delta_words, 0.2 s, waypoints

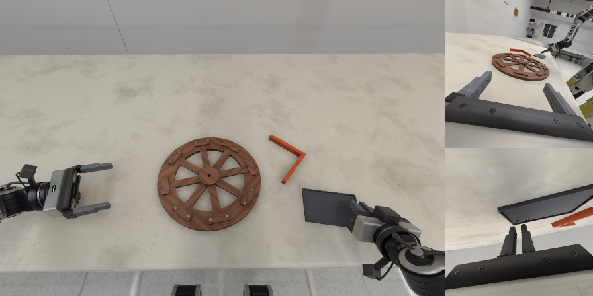R 357 511 194, 13 63 77, -99 0 16, 11. L -308 481 241, 96 11 27, 27 0 -96, 109. Base. Head 0 53. Camera 546, 0 80 60, 100 0 0

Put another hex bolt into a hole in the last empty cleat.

R down 11 away 15 tipaway 0 L right 0 tipaway 0 B500500500 E500500
